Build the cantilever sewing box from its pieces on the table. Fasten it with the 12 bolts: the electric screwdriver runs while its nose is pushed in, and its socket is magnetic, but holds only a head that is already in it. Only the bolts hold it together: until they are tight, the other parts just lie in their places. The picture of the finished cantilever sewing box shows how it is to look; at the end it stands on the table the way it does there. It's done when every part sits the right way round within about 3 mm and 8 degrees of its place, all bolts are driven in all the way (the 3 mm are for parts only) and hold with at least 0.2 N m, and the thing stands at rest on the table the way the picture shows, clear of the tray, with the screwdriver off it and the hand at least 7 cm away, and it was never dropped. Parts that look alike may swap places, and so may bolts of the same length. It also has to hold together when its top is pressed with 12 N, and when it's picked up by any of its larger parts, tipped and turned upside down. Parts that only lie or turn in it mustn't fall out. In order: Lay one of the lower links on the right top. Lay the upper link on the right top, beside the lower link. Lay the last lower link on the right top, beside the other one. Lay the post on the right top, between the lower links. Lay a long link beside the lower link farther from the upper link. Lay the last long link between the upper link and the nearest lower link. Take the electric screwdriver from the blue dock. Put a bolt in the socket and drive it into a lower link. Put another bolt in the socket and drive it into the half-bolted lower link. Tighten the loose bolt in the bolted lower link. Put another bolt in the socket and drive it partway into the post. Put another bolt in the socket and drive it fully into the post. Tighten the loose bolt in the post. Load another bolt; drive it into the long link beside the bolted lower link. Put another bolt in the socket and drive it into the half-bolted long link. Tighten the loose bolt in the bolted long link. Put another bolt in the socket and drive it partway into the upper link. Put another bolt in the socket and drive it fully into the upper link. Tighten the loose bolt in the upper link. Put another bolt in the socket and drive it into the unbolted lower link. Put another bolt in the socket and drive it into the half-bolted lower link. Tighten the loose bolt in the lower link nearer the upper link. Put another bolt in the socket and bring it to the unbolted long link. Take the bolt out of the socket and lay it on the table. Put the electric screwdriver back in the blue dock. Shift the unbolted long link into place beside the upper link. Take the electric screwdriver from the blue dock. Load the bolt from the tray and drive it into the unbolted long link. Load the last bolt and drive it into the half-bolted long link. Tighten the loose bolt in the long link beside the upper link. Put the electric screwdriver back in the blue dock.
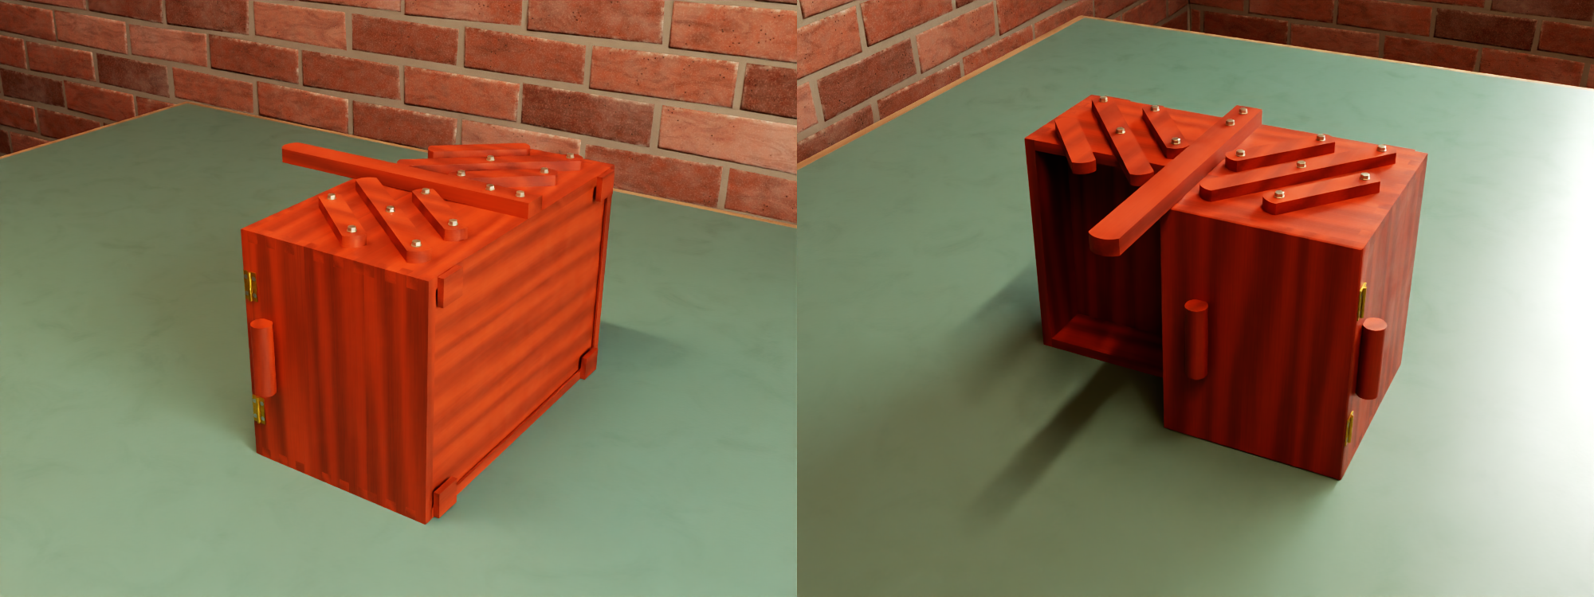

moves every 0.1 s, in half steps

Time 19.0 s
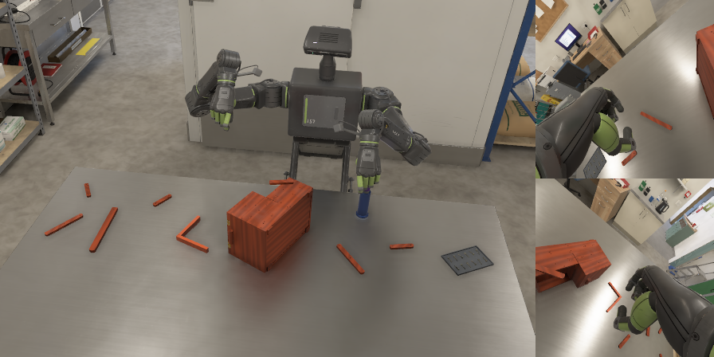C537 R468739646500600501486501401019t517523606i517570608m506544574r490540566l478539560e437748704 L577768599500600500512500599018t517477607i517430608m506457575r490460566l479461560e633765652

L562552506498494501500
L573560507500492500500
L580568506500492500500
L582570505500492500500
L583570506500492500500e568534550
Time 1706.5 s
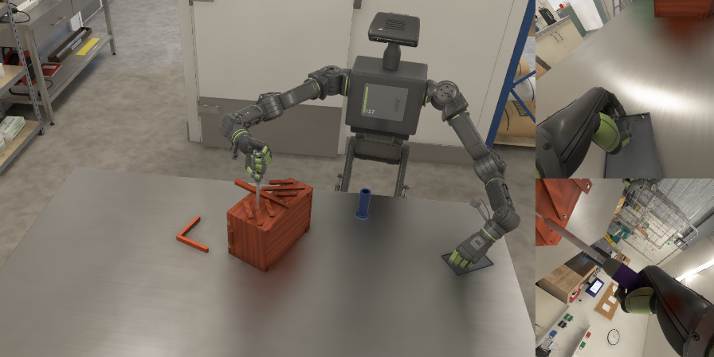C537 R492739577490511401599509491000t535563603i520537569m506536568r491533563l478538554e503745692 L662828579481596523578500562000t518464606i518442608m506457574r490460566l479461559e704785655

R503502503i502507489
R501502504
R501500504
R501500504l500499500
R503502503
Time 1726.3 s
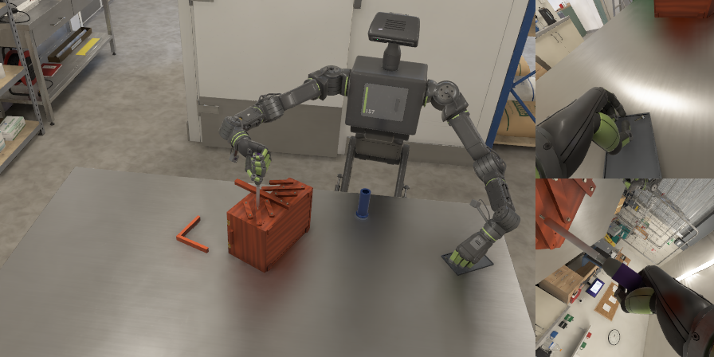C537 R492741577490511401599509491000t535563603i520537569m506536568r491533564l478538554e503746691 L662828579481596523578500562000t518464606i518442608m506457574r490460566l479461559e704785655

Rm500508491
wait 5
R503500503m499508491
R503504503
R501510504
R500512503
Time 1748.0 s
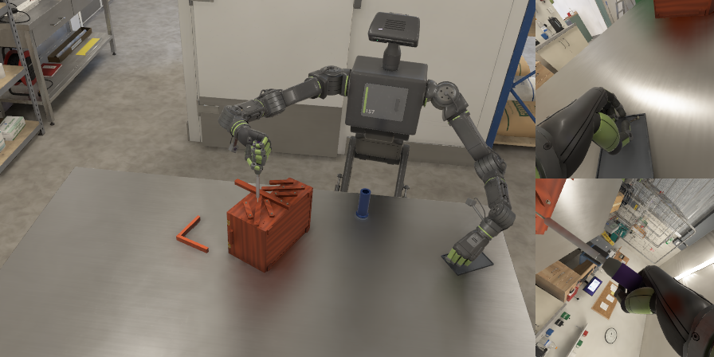C537 R492730577490510401599509491000t535563603i520537569m506536568r491532564l479537554e504740690 L660830582479597514577507564000t518464606i518442608m506457574r490460566l479461559e708789661

L486512524483496504500
L490512516490498503500
Rl500500501 L498510507
L500508503498500501500
L501506504
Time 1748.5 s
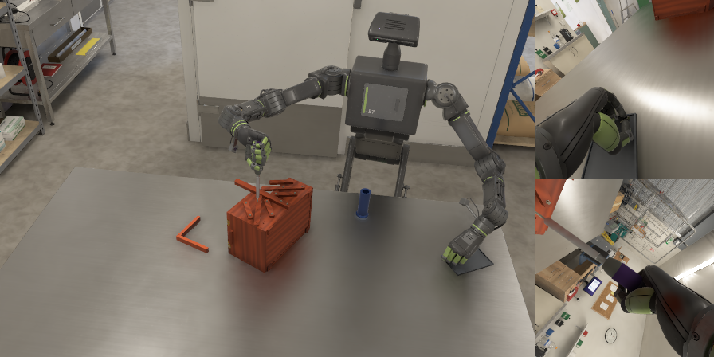C537 R492730577490510401599509491000t535563603i520537569m506536568r491532564l478537555e505740690 L658833585477597506575514564000t518464606i518442608m506457574r490460566l479461559e711793667

L502502506
L505500509
Rl500501500 L505500509
L506502508
L506502508
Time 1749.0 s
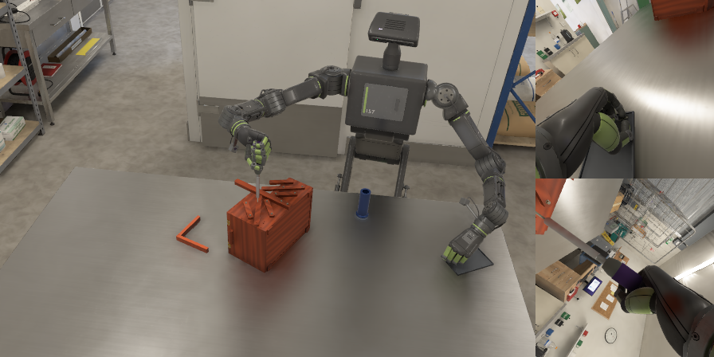C537 R492730577490510401599509491000t535563603i520537569m506536568r491533564l478538555e505740690 L658834586477597506575514564000t518464606i518441608m506457574r490460566l479461559e712793668

Rm499508490 L509500508t499501501
L510500510
Ri502507488 L510500510
L509500511t500503501
Rl500499499 L509500511
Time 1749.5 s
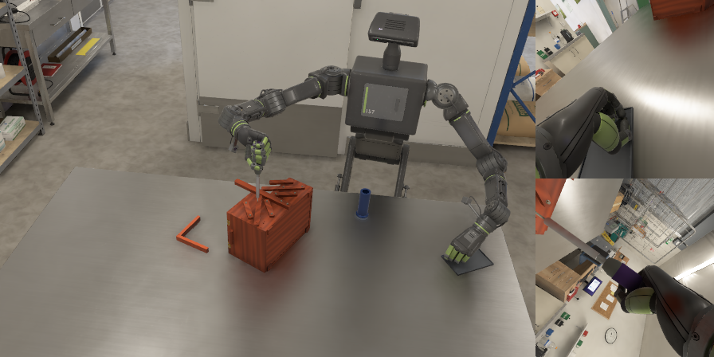C537 R492730577490510401599509491000t535563603i520537569m505536568r491532564l478538555e505740690 L661834588477597506575514564000t517463606i518441608m506457574r490460566l479461559e714793670

Rm500508490 L509500511t501503501
L509500511t501503502
Rm501508490 L506498511t501504502
L504494507
L503486497504506499500t502503501
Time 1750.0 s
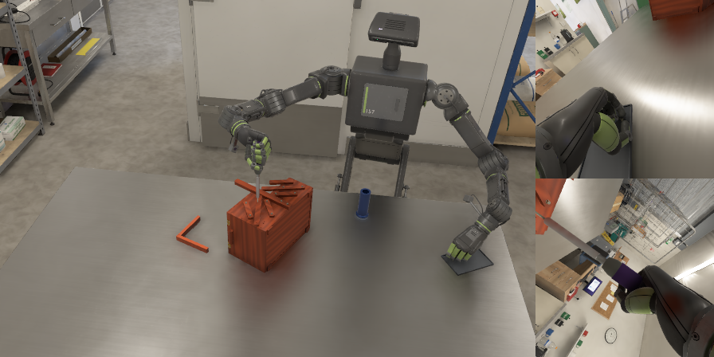C537 R492730577490510401599509491000t535563603i520537569m506536568r491532564l478537554e505740690 L663833589477597506576514564001t517465607i518441608m506457574r490460566l479461559e716792671

Rl500500501 L504480486509512498500
Ri501507489 L507480474510520497500t501499500
L509484467513526494500t499498499
L507486468513528494500t499498499
L507488474512524495500
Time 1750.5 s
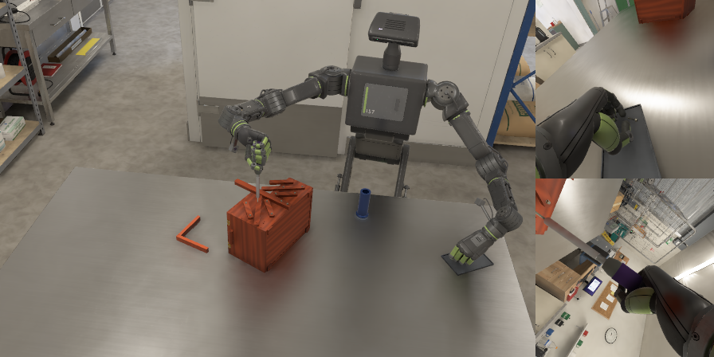C537 R492730577490510401599509491000t535563603i520537569m506536568r491532564l478537555e505740690 L665829583483596520587505549001t518465607i518441608m506457574r490460566l479461559e706785656

L508490481509518495500
L507490489506512498500
hold
L501496502
hold
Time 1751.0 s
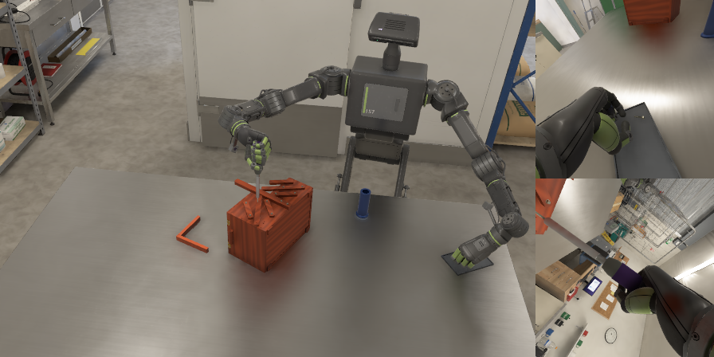C537 R492730577490510401599509491000t535563603i520537569m506536568r491532564l478537555e504740690 L666828580487596527591501541001t517465606i518441608m506457574r490460566l479461559e699779648

hold
Rm500508491
hold
hold
hold
hold
hold
hold
hold
hold
Ri501508489
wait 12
Ri501507488
hold
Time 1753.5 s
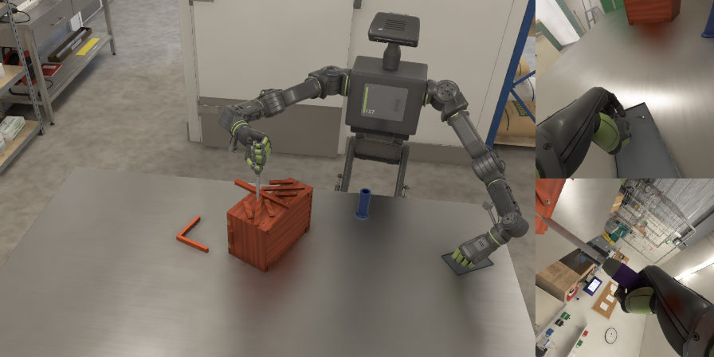C537 R492730577490510401599509491000t535563603i520537569m506536568r491532564l478537555e504740690 L666828580487596526591501541001t517465606i518441608m506457574r490460566l479461559e699779648

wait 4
Rl501501499
hold
Rm499508490
hold
hold
hold
Rm500508490
Rl500499501
hold
hold
Rm501508490
hold
hold
hold
Rl500501500
hold
hold
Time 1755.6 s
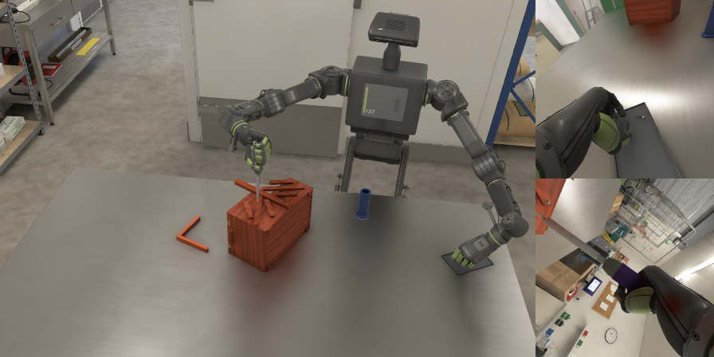C537 R492730577490510401599509491000t535563603i520537569m506536568r491532564l478538555e504740690 L666828580487596526591501541001t517465606i518441608m506457574r490460566l479461559e699779648

hold
Ri501508489
Rm500508491
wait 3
Rl500499499 Lt500501500i500498500
R511498504 L500488503t500502500
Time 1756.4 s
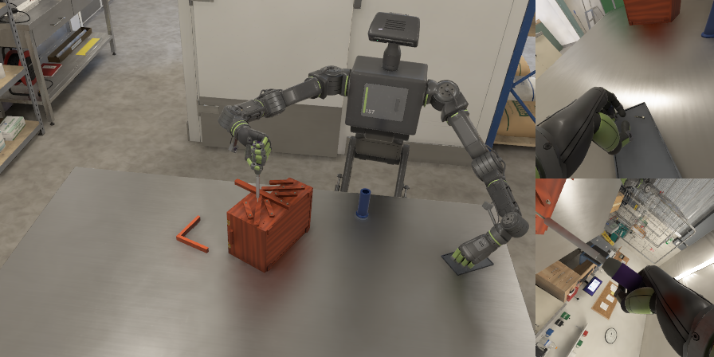C537 R492730577490510401599509491000t535563603i520537569m506536568r491532564l478538555e504740690 L666828580487596526591501541001t517465606i518441608m506457574r490460566l479461559e699779648

R527498504502498499500 L500474503
R548500505502496499500 L495464504504496502500t500504500i499496500
R566500505500494497500 L489458506508488506500
R585500505501492494500 L481462508510478512500
R599500507501490494500l501500501 L472474510513470515500
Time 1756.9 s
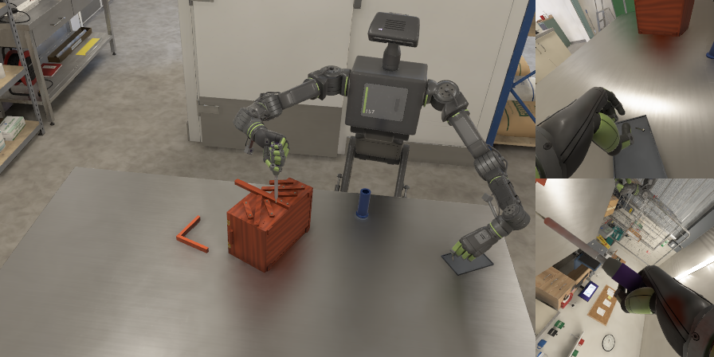C537 R509731577495510401600506496000t535563603i520537569m506536568r491532564l478537554e502746693 L662819581478593530586503551008t517469606i518436608m506456574r490460566l479461559e702779650

R604500507502488496500i502507489 L468484511517468517500
R608502505502488496500 L466484512518468519500
R606502503501490494500l500501500 L466484512515468518500
R606500503499490496500 L466484512515468518500
R605500504500488497500 L466486512518468519500
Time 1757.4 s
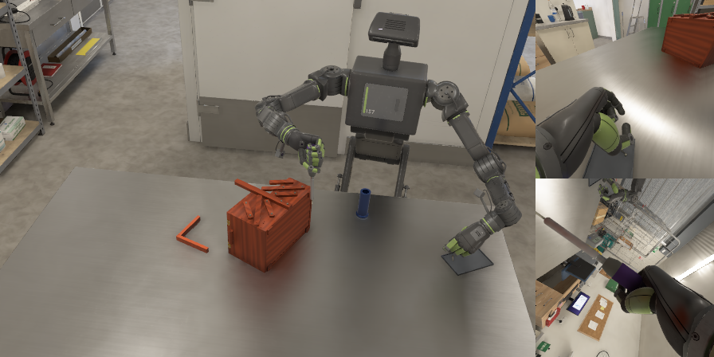C537 R538732577505510401600502506000t535563603i520537569m506536568r491533564l478538554e503750692 L652815584454582534565506575008t517469606i518436608m506456574r490460566l479461559e705786657

R606498506501488494500 L463484512517468520500
R605498504501490494500l500500501 L462486513517470520500e510524528
R603500503502490496500 L462486516518470522500
R605500504502488496500i501507489 L460488518518472524500
R606502506501488494500 L457490517516474526500
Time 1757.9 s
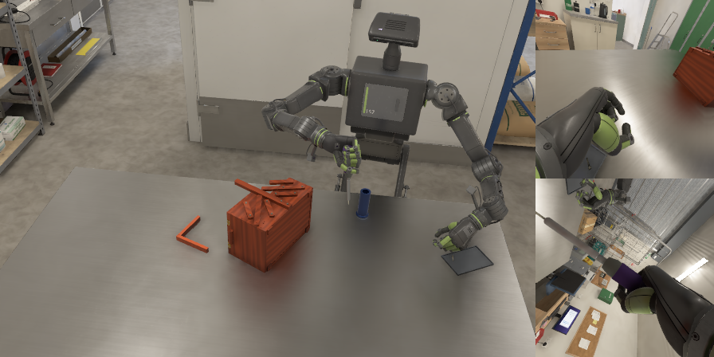C537 R568733577516510402599498516000t535563603i520537569m506536568r491533564l478538555e509750686 L640811587430564530541503591008t517469606i518436608m506456574r490460566l479461559e707794665

R605502504501490494500 L456492516517476527500
R602502504502490496500 L456494516517478530500
R603500503501490494500 L453494515515480534500
R605500504499490496500 L452496517515482534500
R599512504501486494500l500500499 L452498517514484535500
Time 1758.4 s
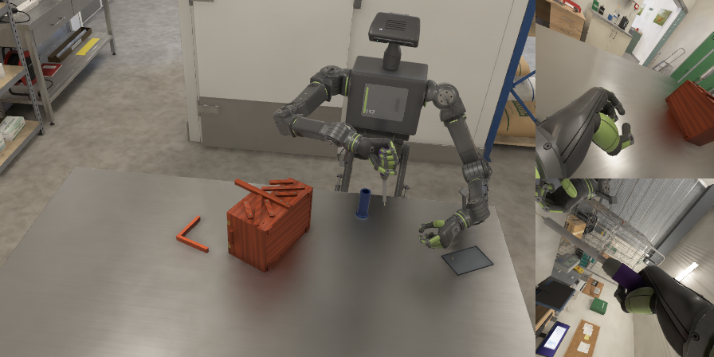C537 R593734577524509403597494524000t535563603i520537569m506536568r491533564l478538555e519750677 L629809590411540523524498597008t517469606i518436608m506456574r490460566l479461559e702803673

R590532506502482493500 L452498517514486535500
R562562503501480492500 L450498518514486535500
R529586504500478490500m500508490 L450500518512486537500
R508588504500480490500 L454496517510490531500
R501566504501486492500 L466488512507492521500
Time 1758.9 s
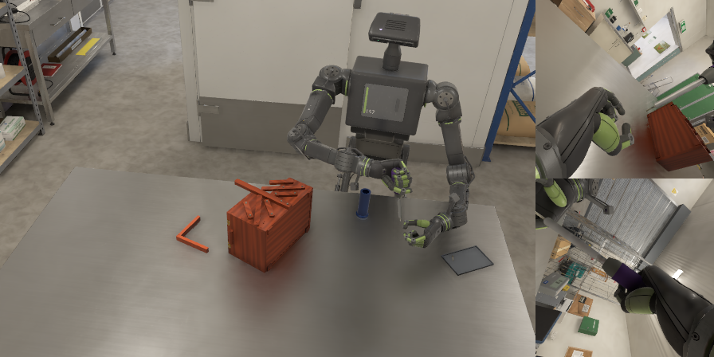C537 R609754577543506410590486542000t535563603i520537569m505536568r491532564l478538554e533768674 L615808594401505514513491599008t517469606i518436608m506456574r490460566l479461559e691813683

R504538505502492496500 L481484508505496512500
R504518505 L491484505
R503506503 L494486502
R498502501 L498490501
R497500503l501499500 L498494501
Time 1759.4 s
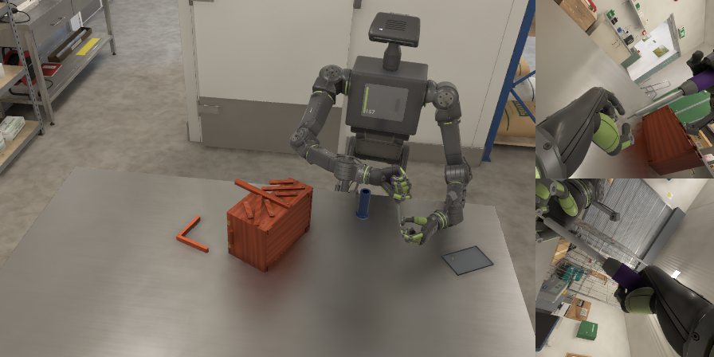C537 R610758577545506411588485544000t535563603i520537569m505536568r491532564l478538554e535773675 L613805594401501513512490599008t517469606i518436608m506456574r490460566l479461559e689814684

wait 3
Ri500507489 L500496503
hold
Rl500501500
Rm500508491
hold
Ri501507489
Rt499503498l500500501
hold
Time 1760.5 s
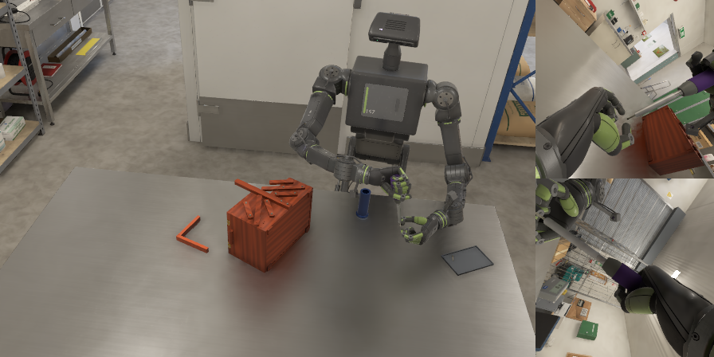C537 R610758578545506411588485544000t535563603i520537569m505536568r491533564l478538555e535773675 L613805594401501513513490599008t517469606i518436608m506456574r490460566l479461559e689814683

hold
Rt500502499
hold
Ri502507489
hold
Rr500510488l500500499
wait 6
Ri501507489
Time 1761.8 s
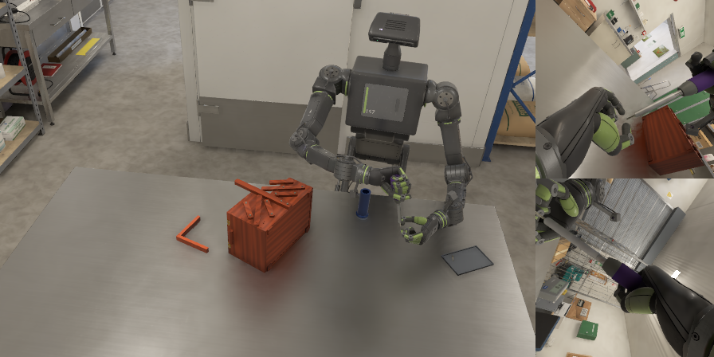C537 R610758578545506411588485544000t536563603i520537569m505536568r491532563l478538554e535773675 L613805594401501513513490599008t517469606i518436608m506456574r490460566l479461559e689814683

Rr499510489
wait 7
Rl501499501
Ri500507489r499510489
hold
hold
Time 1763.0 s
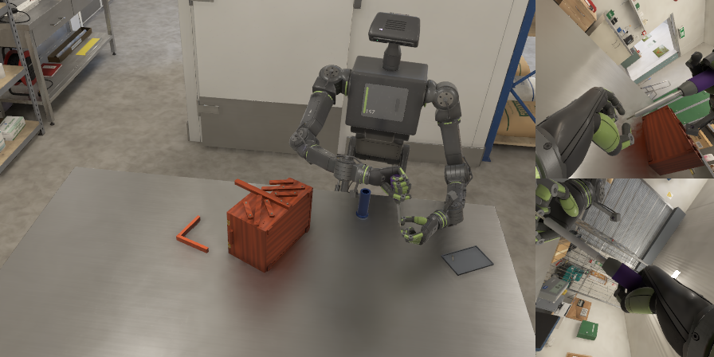C537 R610758578545506411588485544000t535563603i520537569m505536568r491532563l479537555e535773675 L613805594401501513513490599008t517469606i518436608m506456574r490460566l479461559e689814683

Rt499502499
Rt499503499l500501500
Rt499503498
Rl500501499
Rt498504498i501507489
Rt498504498 L497496503
L496496501
Rt499502499 L494496502
Rt500502499 L494496502
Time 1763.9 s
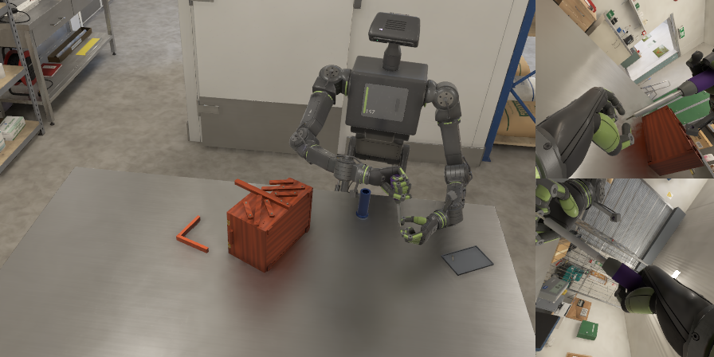C537 R610758578545506411588485544000t535564603i519537569m505536568r491532563l478538554e535773675 L612804594401501513513490599008t517469606i518436608m506456574r490460566l479461559e689814683

Ri502507488 L494494502
Rt500502499r498510489 L494490502
L496490501
L498490501
Rl500499500 L500490503
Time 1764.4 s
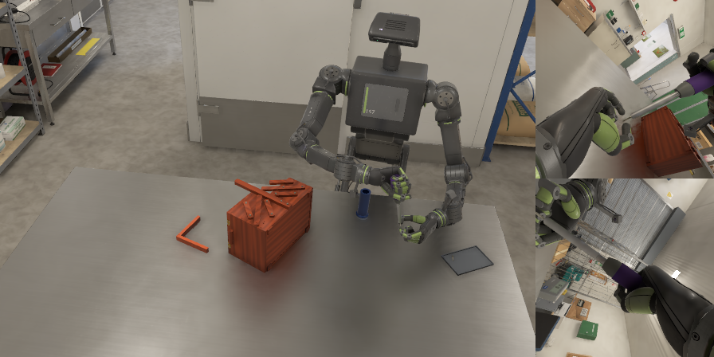C537 R610758578545506411588485544000t536563603i520537569m505536568r490532563l478538554e535773675 L611803594401501513512490599008t517469606i518436608m506456574r490460566l479461559e689813683

L498490504
Rr499511489 L498492504
hold
L500496503
hold
Ri501508489r499511489l500501501
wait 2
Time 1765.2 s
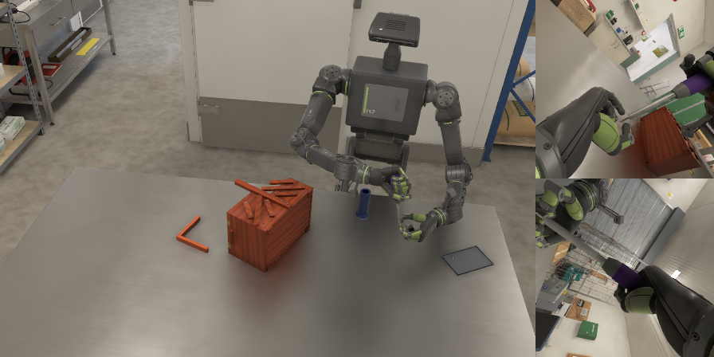C537 R610758578545506411588485544000t536563603i520537569m505536568r491533564l478538555e535773675 L611802594401501513513490599008t517469606i518436608m506456574r490460566l479461559e689813682

hold
Rr500511489
Rl500500499 Lt500499500i500501500
Li500502499
Lt501494498i501506498m500500498r500500498l500500499
Lt501490495i502510495m500500497r500500497l500500497
Lt501487494i502511494m500500497l501500497
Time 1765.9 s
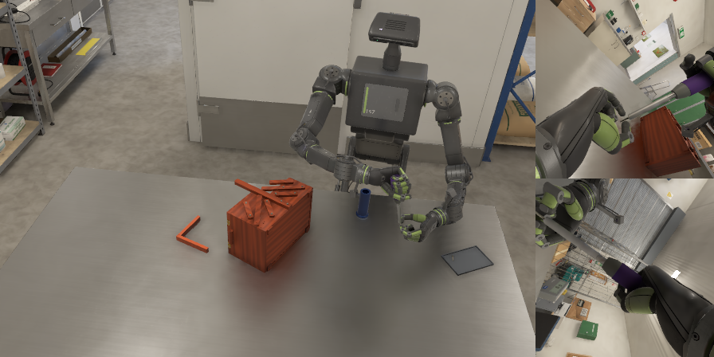C537 R610758578545506411588485544000t536563603i520537569m505536568r491533564l478538554e535773675 L611802594401501513513490599000t518464605i519441606m506457572r490460564l479461558e689813682

Li502509496m500500497r500500497
Rr499510489 Lt501495499i501504500m500500497r500500497l501499498
Lm500500497l500500498
Lt499506503i498496504m500500505r500500504l499500504
Rl501499500 Lt499504503r500500503l500501503
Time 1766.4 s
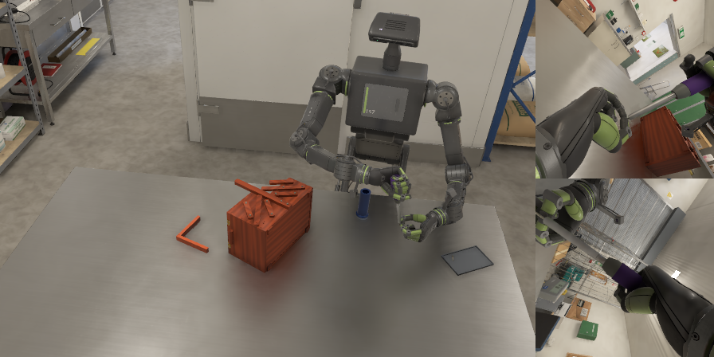C537 R610758578545506411588485544000t536563603i520537569m505536568r491533564l478538554e535773675 L611802594401501513513490599000t518459604i520446605m506457569r490460562l479461555e689813682

R500496503500500500500 Lt499503503i499498503r500500505l500500504
Lt499501502i500504501r500500502
hold
Lt500501500i501505500
Lt501496498i501502498m500500499r500500499
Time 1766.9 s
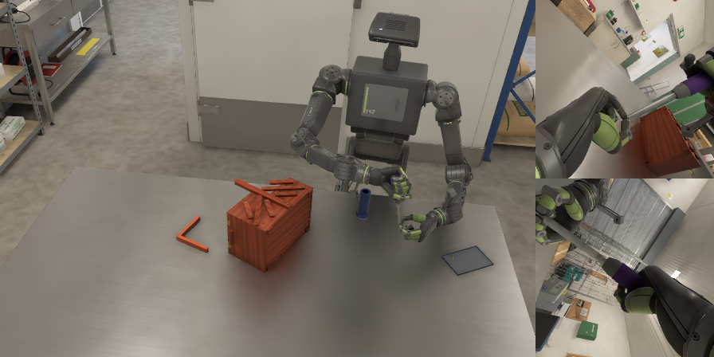C537 R610758578546506411588485544000t536563603i520537569m505536568r491533564l479537554e535773675 L611802594401501513512490599000t517463607i519447608m506457574r490460566l479461559e689813682

Rr498510489l500501500 Lt501491495i501506495m500500497r500500497l500500498
Lt502487493i502508493
Lt501491495m500500497r500500497l501500497
Lt501490495i502509494m500500497r500500497
Li502510494m500500497r500500497l501499497
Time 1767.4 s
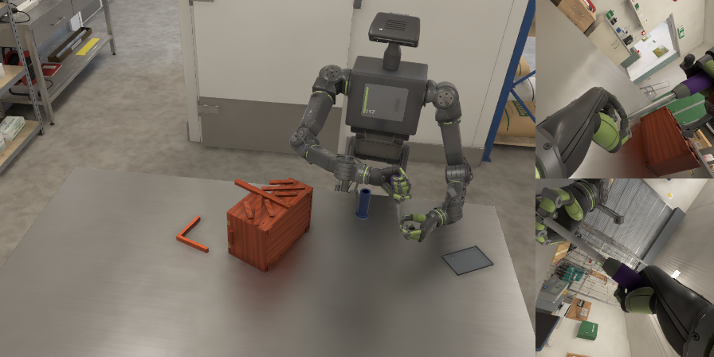C537 R610758578545506411588485544000t536563603i520537569m505536568r490533564l478538554e535773675 L611802594401501513513490599000t518460605i519447607m506456570r490460562l479461556e689813682

Rr499510489 Lt501489494i502510493m500500497r500500497
Li502511492m500500497r500500497l500500498
Lt502488493m500500497l500500498
Lm500500497r500499498l500500498
Rr500510489 Lm500500497r500499498
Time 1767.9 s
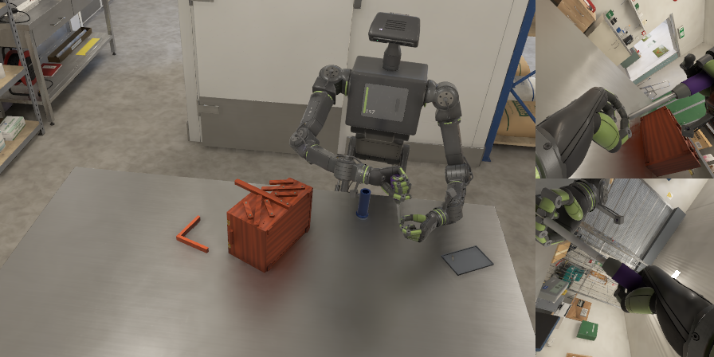C537 R610758578546506411588485544000t536563603i520537569m505536568r490533564l478538554e535773675 L611802594401501513513490599000t518459606i520447608m506456565r491460558l479460553e689813682

Lm500499498l500499499
Li502511492m500499498r499499499l500499499
Lm500499499r499499499
Ll500499499
Lr500499499
Lt502489493r500498499
Rl499500500 L500500503
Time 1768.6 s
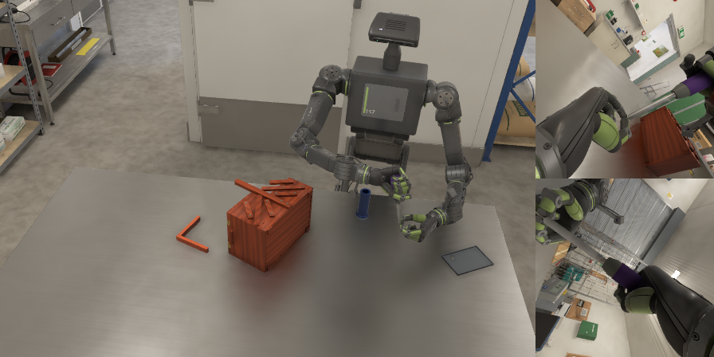C537 R610758578545506411588485544000t536563603i520537569m505536568r491533564l478538554e535773675 L611802594401501513513490599000t517459606i519447608m507455563r490458556l478459551e689813682

R497492503 L500504503
R497490503 L500506503
R497486503r499510489l501500500 L504510502499500498500
R497488503 L507508502497504497500
R489484509 L513504500492512491500
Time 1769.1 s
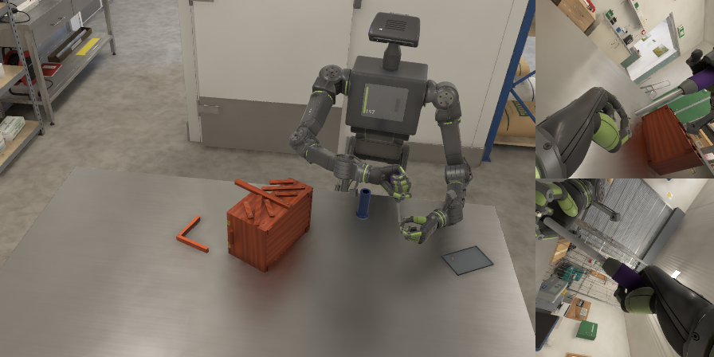C537 R609757577545506411588485544000t536563603i520537569m505536568r491533564l478538554e535772674 L612804595401503514514491599000t518459606i519447608m507455563r490457556l478458551e689813683

R477480522500500503500 L520494496488522482500
R464476535499500506500 L525488495484528474500
R453474547499500506500 L525486495481530474500
R449474555499498506500 L525486495481530474500
R448476556499498506500 L525486495483530473500
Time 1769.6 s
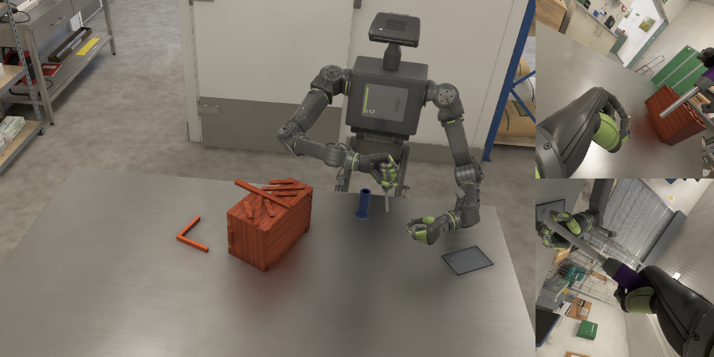C537 R600751587545507411589489544000t536563603i520537569m505536568r491533564l478538554e522769681 L619803594410526535536500593000t518459606i519447608m507455563r490457556l478458551e695805670

R447474555498500507500 L525486495483528473500
R444472554498500507500 L525486495483528473500t501489493
R445472556498498507500 L523488497481526471500
R447472555501498507500l500499500 L525486495480522467500
R448474556501500507500 L524488498481516464500
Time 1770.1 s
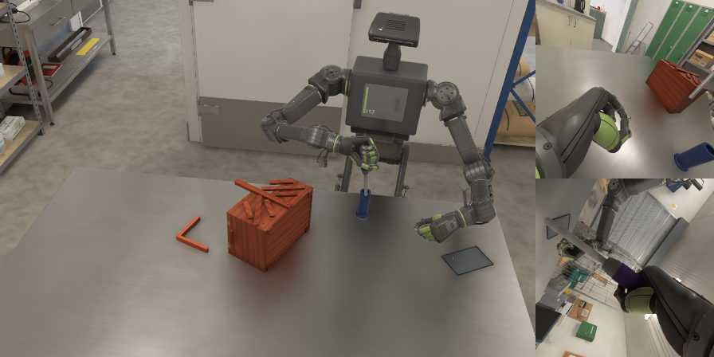C537 R585745601545509411589495545000t536563603i520537569m505536568r491533564l478538554e506765693 L626802592432555548559502581000t518459606i519447607m507455563r490457556l478458551e698793658

R449472555499500506500 L524488501481510464500
R449474555498500507500r498510488 L523490502479500465500
R448474556498498507500 L518490503479490465500
R447474555499498506500 L514492504480484467500
R448476553499500506500l500501500 L511492504480478470500
